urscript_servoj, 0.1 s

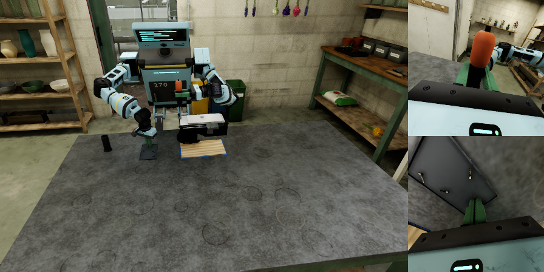R joints 117 24 -108 83 -84 71 86, 544 -121 776, -8 5 -100, -49 -87 0, 2. L joints 83 32 -33 95 -59 55 -49, 568 65 1105, 9 -100 0, -100 -9 0, 29. Torso joints 374. Base. Camera 1752 76 1593, -84 9 -54, 11 99 0
servoj([2.0502, 0.4259, -1.8911, 1.4482, -1.4637, 1.2353, 1.5058]) # right
rq_move(251) # right
servoj([1.4497, 0.5551, -0.5789, 1.6503, -1.0358, 0.9681, -0.8537]) # left
rq_move(188) # left
set_torso([0.374])
set_base([0.000, 0.000, 0.0000])

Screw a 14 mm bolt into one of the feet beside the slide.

rq_move(255) # right
servoj([1.4506, 0.5506, -0.5795, 1.6462, -1.0373, 0.9675, -0.8602]) # left
rq_move(254) # left
set_base([0.000, 0.000, -0.0001])
